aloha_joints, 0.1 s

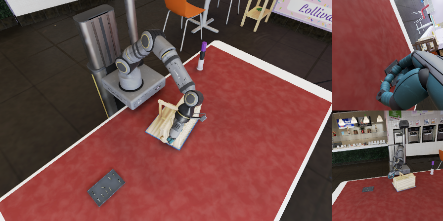R joints -14 36 -28 81 -24 66 75, 517 -151 190, -23 -3 -97, 20 -98 -1, 0, tips 16 34 90, 16 46 91, 5 36 58. Torso joints 516. Base. Camera 780 -494 946, -41 46 -79, 74 67 1
[-0.244, 0.632, -0.488, 1.419, -0.419, 1.145, 1.306, 0.00, 0.016, 0.034, 0.090, 0.016, 0.046, 0.091, 0.005, 0.036, 0.058, 0.516, 0.000, 0.000, 0.000]

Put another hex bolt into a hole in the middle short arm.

[-0.241, 0.630, -0.488, 1.421, -0.418, 1.142, 1.303, 0.00, 0.016, 0.035, 0.090, 0.016, 0.045, 0.090, 0.005, 0.037, 0.057, 0.516, 0.017, 0.024, 0.002]
